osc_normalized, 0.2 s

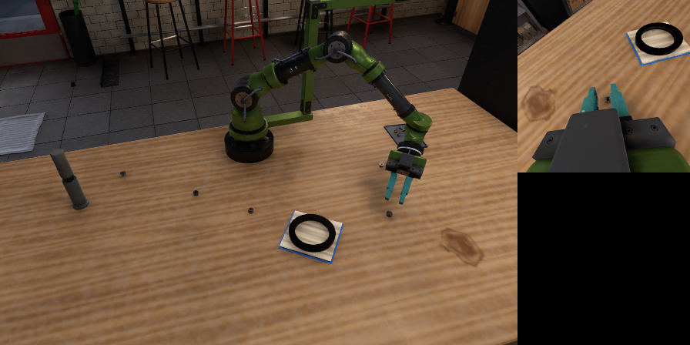R 418 304 68, 60 -54 -59, -67 -74 0, 26. Camera 1023 -227 782, -74 19 -65, 26 96 -2

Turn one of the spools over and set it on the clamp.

[0.000, 0.000, -0.025, 0.000, 0.000, 0.000, 0.44]
